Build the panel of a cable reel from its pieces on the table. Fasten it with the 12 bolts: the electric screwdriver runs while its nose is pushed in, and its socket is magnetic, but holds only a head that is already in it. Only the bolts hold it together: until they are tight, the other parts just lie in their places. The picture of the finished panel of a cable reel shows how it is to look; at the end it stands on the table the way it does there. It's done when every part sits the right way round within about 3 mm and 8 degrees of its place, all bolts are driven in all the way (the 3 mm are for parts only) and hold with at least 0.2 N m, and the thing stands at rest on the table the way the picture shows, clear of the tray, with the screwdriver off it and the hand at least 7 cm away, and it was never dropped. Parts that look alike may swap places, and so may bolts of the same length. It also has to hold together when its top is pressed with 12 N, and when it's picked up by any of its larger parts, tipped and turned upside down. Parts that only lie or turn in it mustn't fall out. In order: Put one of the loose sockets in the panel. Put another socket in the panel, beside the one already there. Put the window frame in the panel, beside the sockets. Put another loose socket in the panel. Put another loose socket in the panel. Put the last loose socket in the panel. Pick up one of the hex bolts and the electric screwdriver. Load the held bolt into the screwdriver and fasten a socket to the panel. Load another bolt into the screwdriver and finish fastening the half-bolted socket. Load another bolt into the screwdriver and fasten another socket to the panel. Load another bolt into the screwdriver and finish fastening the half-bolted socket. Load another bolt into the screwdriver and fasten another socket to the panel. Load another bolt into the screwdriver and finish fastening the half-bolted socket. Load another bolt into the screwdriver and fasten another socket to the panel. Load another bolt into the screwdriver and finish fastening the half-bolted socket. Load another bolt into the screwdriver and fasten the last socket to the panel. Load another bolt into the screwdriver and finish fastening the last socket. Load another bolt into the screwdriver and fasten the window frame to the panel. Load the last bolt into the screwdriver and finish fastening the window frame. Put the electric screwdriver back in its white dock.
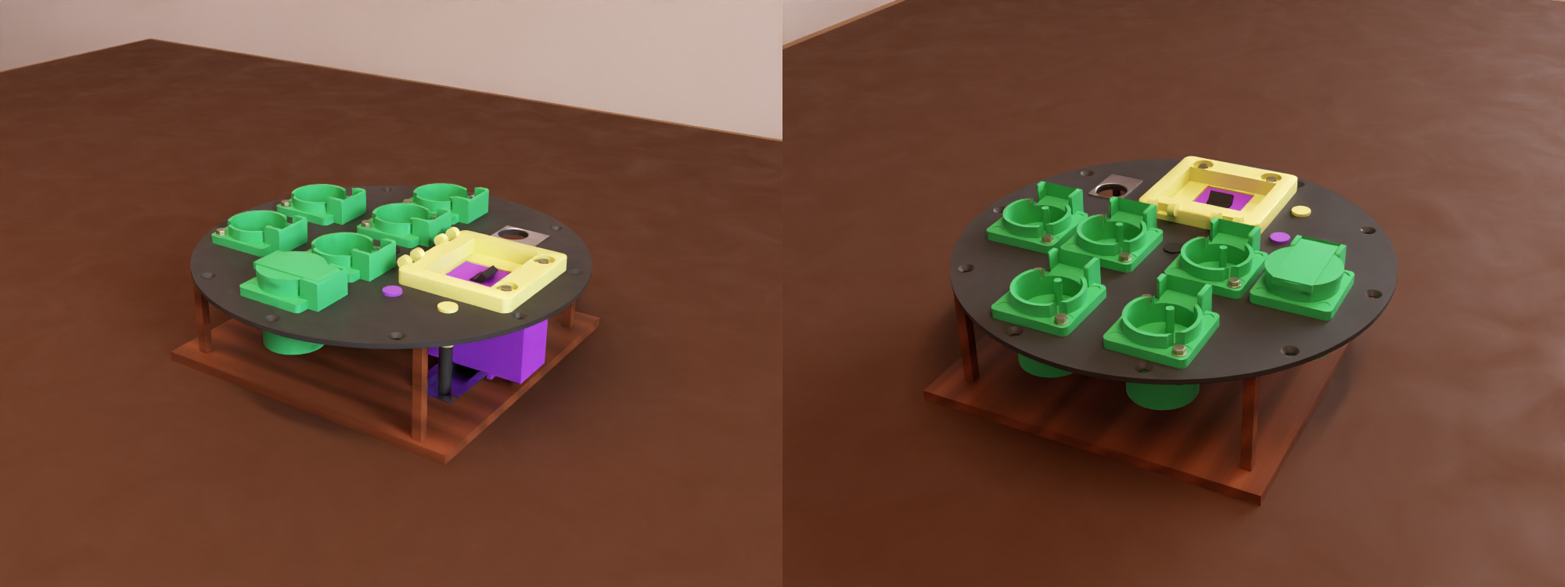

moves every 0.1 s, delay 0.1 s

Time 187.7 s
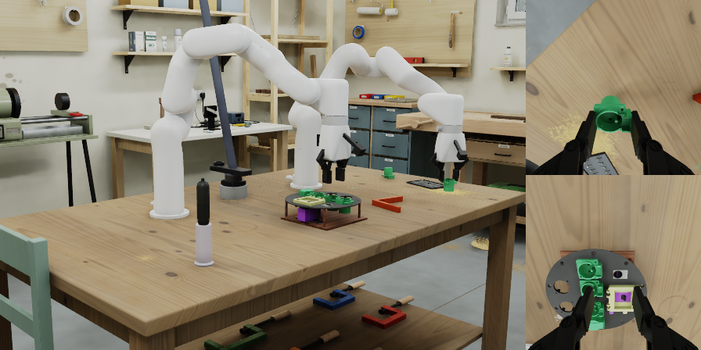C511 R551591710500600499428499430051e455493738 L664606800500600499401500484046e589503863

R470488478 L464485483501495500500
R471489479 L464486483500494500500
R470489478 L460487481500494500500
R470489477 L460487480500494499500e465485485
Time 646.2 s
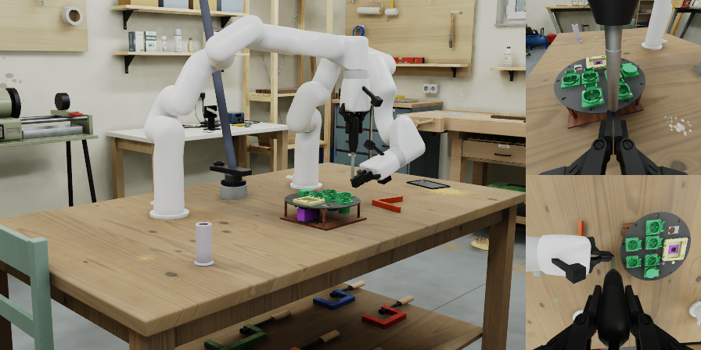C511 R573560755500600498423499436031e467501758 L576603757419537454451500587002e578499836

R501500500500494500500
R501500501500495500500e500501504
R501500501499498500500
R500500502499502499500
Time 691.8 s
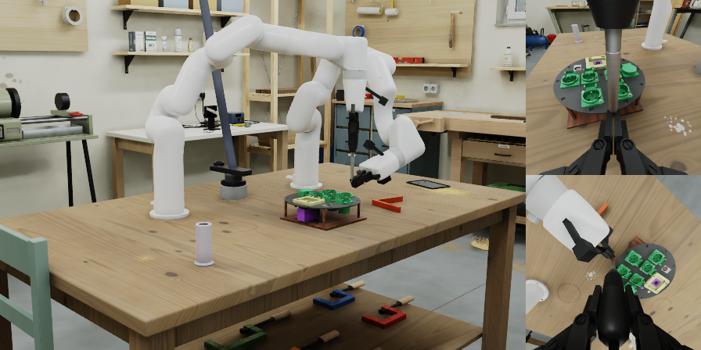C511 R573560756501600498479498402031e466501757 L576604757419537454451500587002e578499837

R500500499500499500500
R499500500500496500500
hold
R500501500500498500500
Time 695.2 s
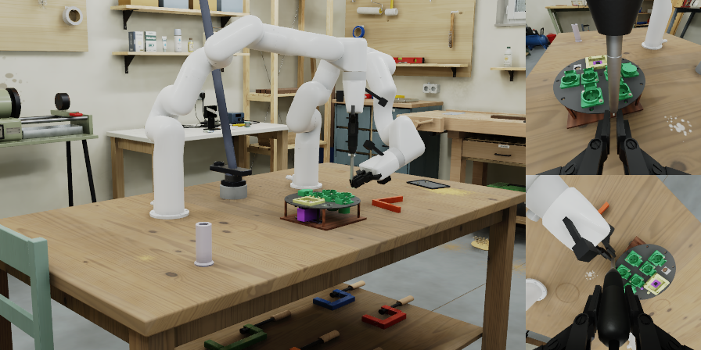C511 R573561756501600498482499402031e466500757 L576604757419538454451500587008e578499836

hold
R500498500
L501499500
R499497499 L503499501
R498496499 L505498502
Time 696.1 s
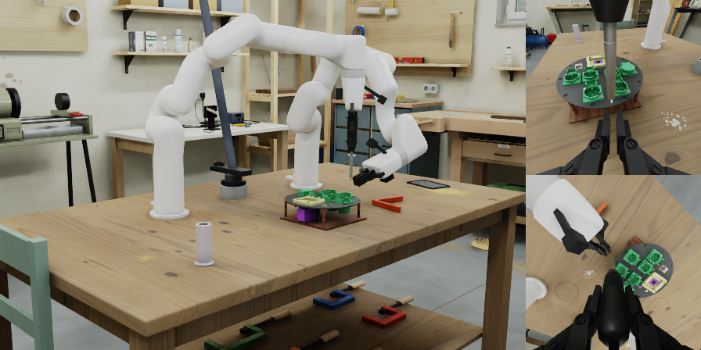C511 R572559754501600498482498402031e465500756 L579602760419538454451500587008e578499837

R490501475 L522501527504499493500
R489504470 L524503533506499491500
R488506463 L528504538507499489500
R487508461 L529507543509499488500
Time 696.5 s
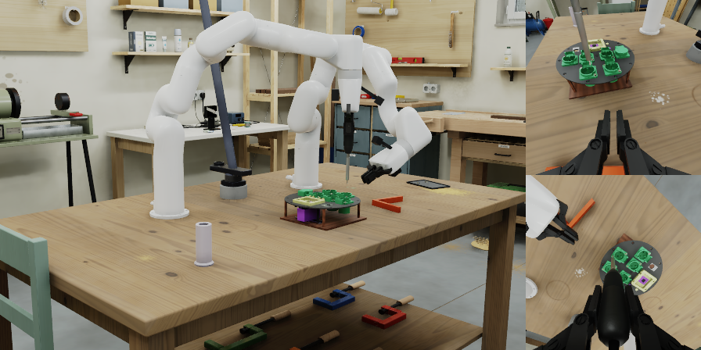C511 R567560743501600498482499402031e461497753 L589603772425550456450500586008e575496842

R487508463 L529507544509500487500
R489506470 L531505542508500487500
R492503479 L531507543509499487500
R494502485 L531507544509499487500
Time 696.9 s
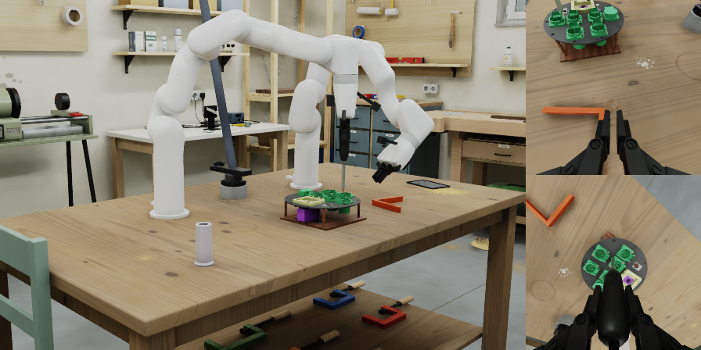C511 R562563728501600499482499402031e457494748 L602606791437568463448499586008e569493847

R497500493 L529507543509499487500
L530507544509499487500
L530506543509500487500
L530505544509499487500
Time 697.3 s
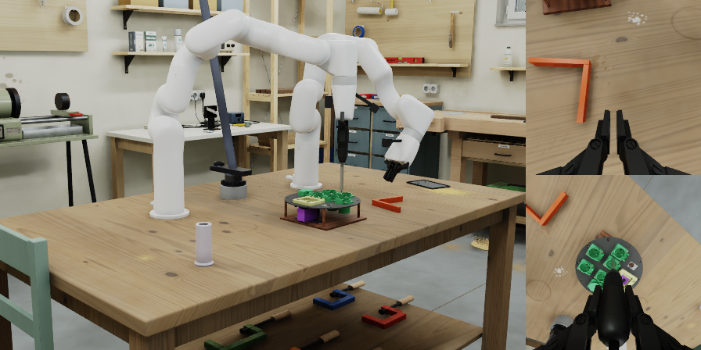C511 R561563725501600498482499402031e456494747 L615609810452583471446498584008e565491851

L531504545509499486500
L530504544509499486500
L529505543509499487500
L530506542509499487500
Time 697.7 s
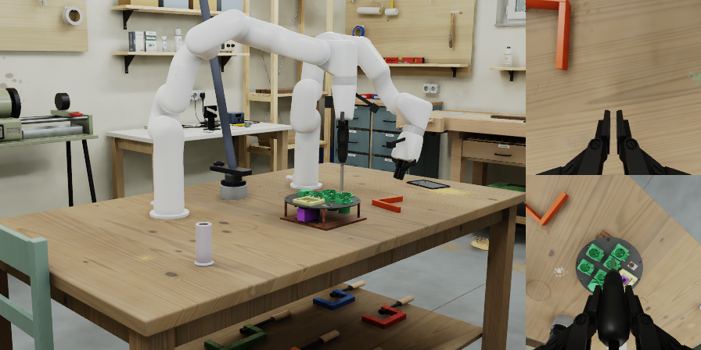C511 R561563725501600498482499402031e456494747 L627611826467592480445498583008e562489854

L531506542509499487500
L530506544509499487500
L531506546509499486500
L531506545509499486500
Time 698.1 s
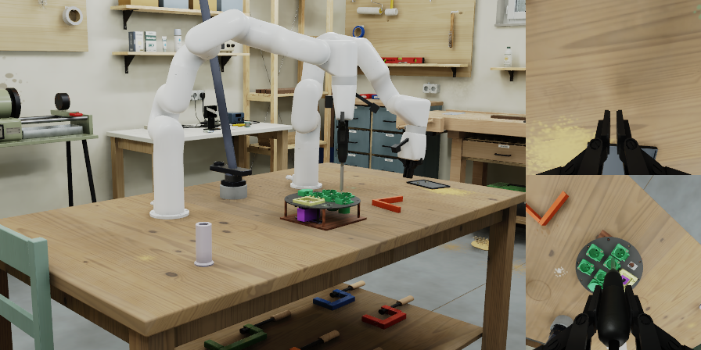C511 R561563725501600498482499402031e456494747 L642613848488599493443498582008e563490856

L530506544509499487500
L529505543509499487500
L526504539508499488500
L522503532506499490500
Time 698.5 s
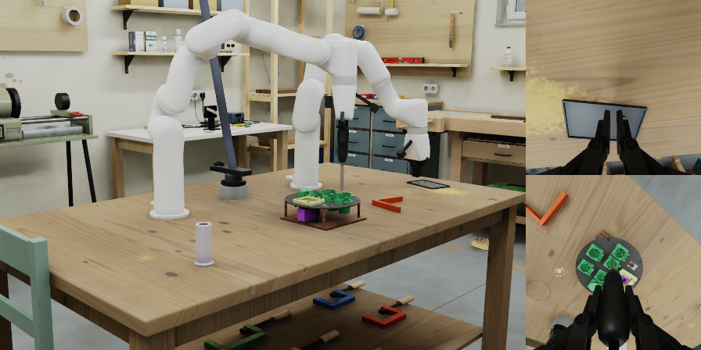C511 R561563725501600498482499402031e456494747 L654616867506600506441499581008e567491857

L516503523505500492500
L510503516503500495500
L504502506502500497500
hold
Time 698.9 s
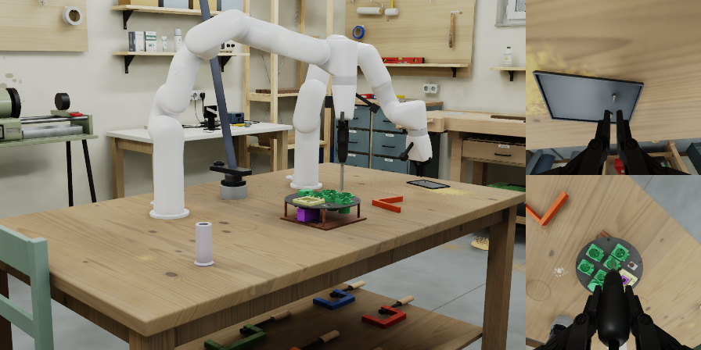C511 R561563725501600498482499402031e456494747 L660617876515598511441500581008e571492858

L501500499
hold
hold
hold
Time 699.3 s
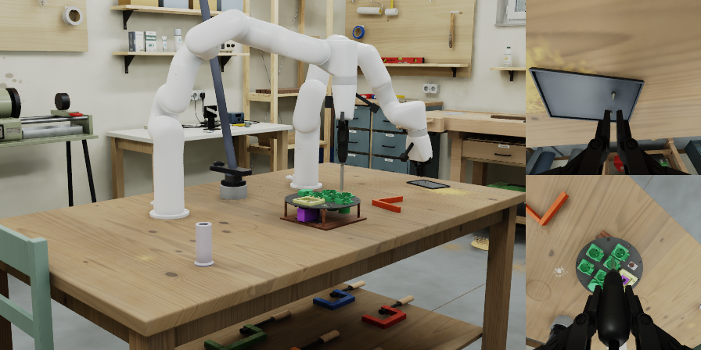C511 R561563725501600498482499402031e456494747 L660617876517598512441500580008e571492857

hold
hold
hold
hold
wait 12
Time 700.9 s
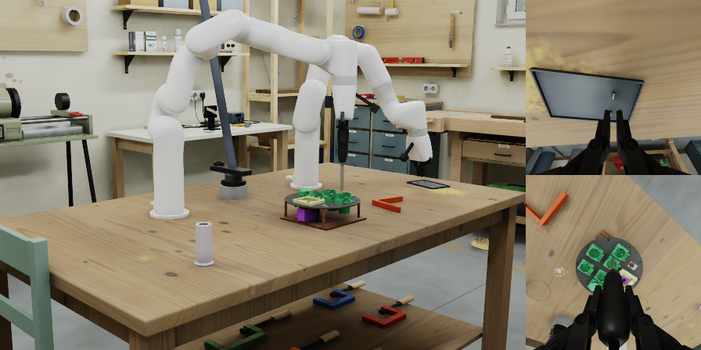C511 R561563725501600498482499402031e456494747 L660617876517598512441500581008e571492857

hold
hold
hold
hold
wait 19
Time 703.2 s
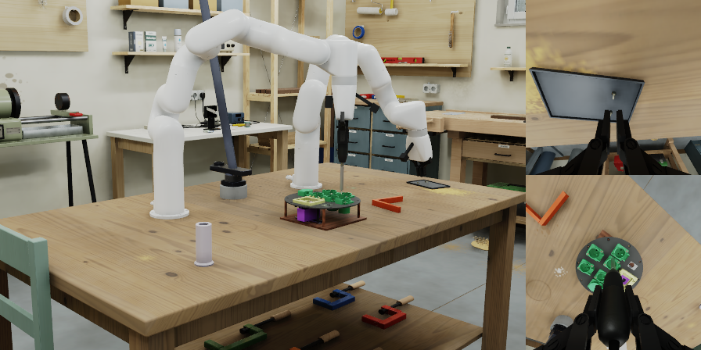C511 R561563725501600498482499402031e456494747 L660617876517598512441500581008e571492857

hold
hold
hold
hold
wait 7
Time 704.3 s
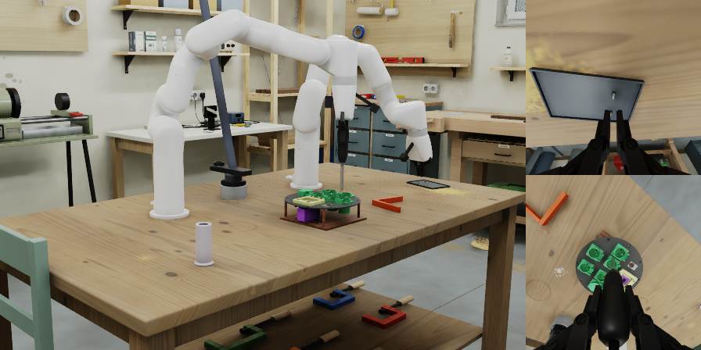C511 R561563725501600498482499402031e456494747 L660617876517598512441500581008e571492857

hold
hold
hold
hold
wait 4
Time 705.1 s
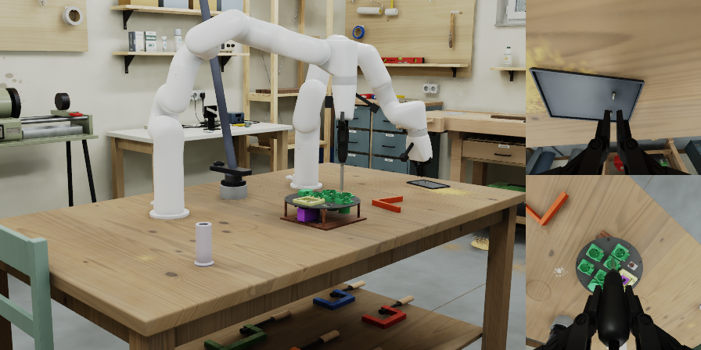C511 R561563725501600498482499402031e456494747 L660617876517598512441500581008e571492857

hold
hold
hold
hold
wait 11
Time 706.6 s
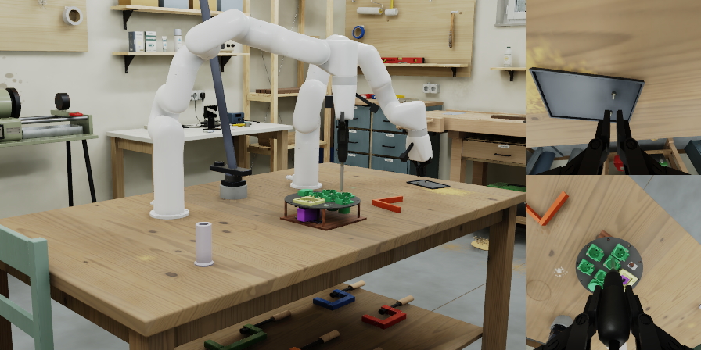C511 R561563725501600498482499402031e456494747 L660617876517598512441500581008e571492857

hold
hold
hold
hold
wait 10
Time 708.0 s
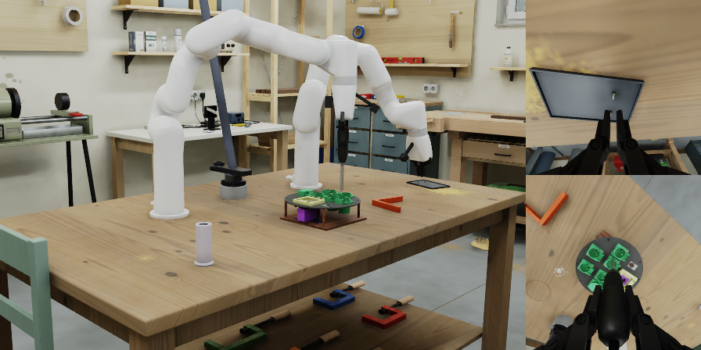C511 R561563725501600498482499402031e456494747 L660617876517598512441500581008e571492857

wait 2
R501502500 L499502500500501499500
R503506499 L499505499501503498500
R503509499 L498508498502505497500
R503508500 L498510497503507496500
